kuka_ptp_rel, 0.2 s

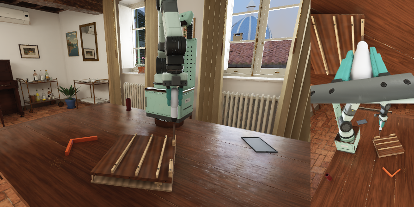R joints -29 24 8 119 -5 38 4, 323 210 238, -3 -1 -100, -60 80 1, 34. Camera 928 534 406, -80 -55 -24, -57 82 -1

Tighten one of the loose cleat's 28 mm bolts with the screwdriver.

PTP_REL {A1 0.10, A2 0.05, A3 -0.01, A4 0.08, A5 -0.02, A6 -0.12, A7 -0.09}
GRIP(0.1)
